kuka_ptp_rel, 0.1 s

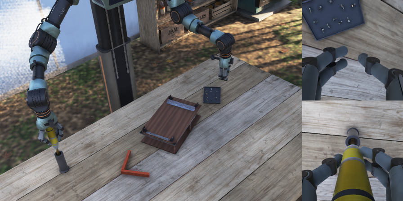R joints 11 53 55 53 -79 -126, 400 -659 961, 0 0 -100, -15 99 0, 24, tips 0 -22 145, 12 19 146, -12 19 146. L joints 26 3 59 -6 -88 -70, 539 294 893, -5 14 -99, -35 92 15, 16, tips 0 17 146, 12 -16 147, -12 -16 147. Torso joints 907. Base. Camera 1556 -925 2012, -64 45 -63, 62 78 -8

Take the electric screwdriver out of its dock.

R: PTP_REL {A1 -1.58, A2 2.02, A3 2.77, A4 2.16, A5 -0.96, A6 1.65}
R: GRIP(8.9)
L: GRIP(16.0)
